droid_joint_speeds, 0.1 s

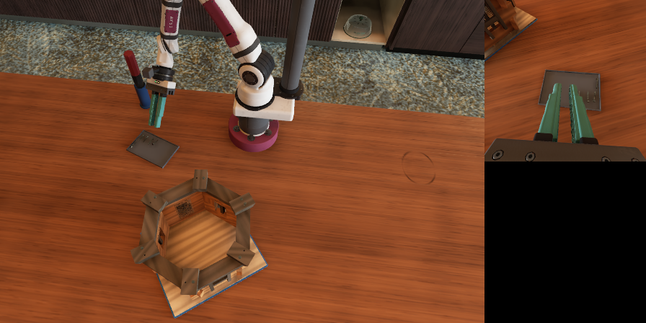R joints 108 31 133 53 57 17, 78 -308 100, 69 -14 -71, -32 -94 -12, 12. Camera 707 46 936, -53 -6 -85, -12 99 0

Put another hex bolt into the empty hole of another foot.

[0.33, 0.87, -0.48, 0.04, 0.47, -0.73, 0.85]
